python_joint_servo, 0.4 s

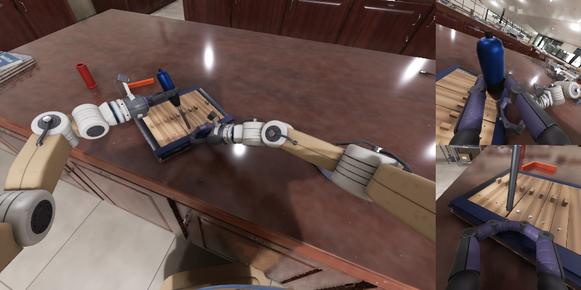R joints 53 14 -65 58 -22 2 135, 584 12 30, 51 76 -41, 83 -56 0, 0, tips 0 -4 130, 0 4 130. L joints 50 7 -8 51 -60 3 130, 613 47 188, 48 -88 -4, -77 -44 46, 15, tips 0 -8 150, 0 -40 157. Torso joints 430. Base. Head -8 50. Camera 106 -11 534, 63 -9 -77, -14 -99 0
right.servo_j([0.930, 0.237, -1.136, 1.018, -0.379, 0.039, 2.365])
right.gripper.move(0.000)
right.move_thumb(0.000, -0.004, 0.130)
right.move_index(0.000, 0.004, 0.130)
left.servo_j([0.870, 0.130, -0.139, 0.898, -1.056, 0.055, 2.266])
left.gripper.move(0.015)
left.move_thumb(0.000, -0.008, 0.150)
left.move_index(0.000, -0.040, 0.157)
torso.move(0.430)
base.move(0.000, 0.000, 0.000)
head.move(-0.141, 0.874)

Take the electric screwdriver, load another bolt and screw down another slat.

right.move_thumb(0.000, 0.004, 0.124)
right.move_index(0.000, -0.009, 0.122)
left.servo_j([0.835, 0.122, -0.124, 0.974, -1.037, 0.003, 2.289])
left.gripper.move(0.000)
left.move_thumb(0.002, -0.059, 0.106)
left.move_index(-0.002, 0.027, 0.138)
head.move(-0.140, 0.874)
